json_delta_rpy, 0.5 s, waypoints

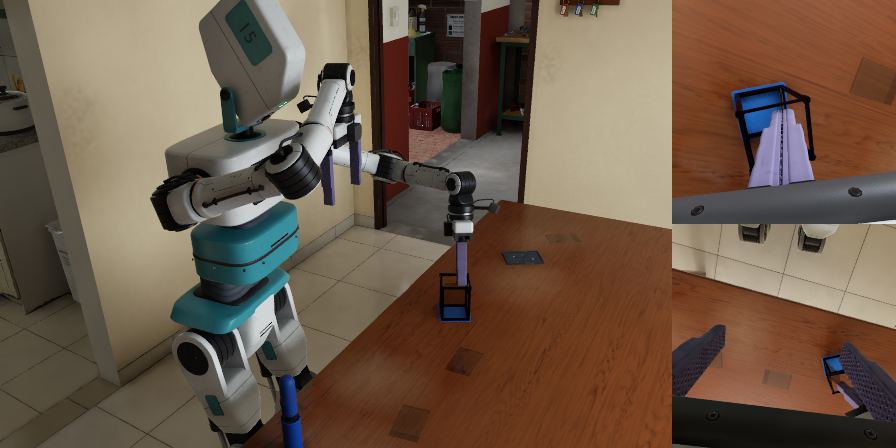R 302 41 1176, 0 0 -100, 0 100 0, 128. L 530 255 866, 11 -25 -96, 36 -89 27, 0. Base. Camera 929 -1164 1700, -43 80 -41, 89 45 -5

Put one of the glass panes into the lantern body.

{"right": {"position": {"x": 0.2, "y": 0.0, "z": -0.1}}, "left": {"position": {"x": 0.1, "y": -0.4, "z": -0.9}, "rotation": {"roll": -0.1, "pitch": 0.0, "yaw": 0.0}, "grip": 0.12}}
